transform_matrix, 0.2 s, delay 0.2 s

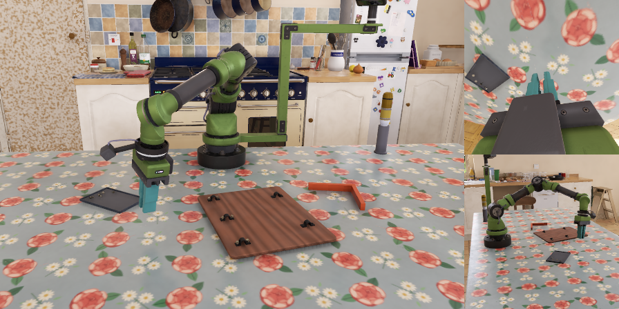R 477 -197 67, -13 -14 -98, 88 45 -18, 12. Camera 1259 -83 433, -95 9 -31, 9 100 1
matrix: -0.461 0.878 -0.130 0.477 0.885 0.445 -0.136 -0.197 -0.062 -0.178 -0.982 0.067; gripper: 0.012

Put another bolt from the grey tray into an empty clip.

matrix: -0.548 0.817 -0.182 0.416 0.836 0.545 -0.069 -0.272 0.043 -0.190 -0.981 0.068
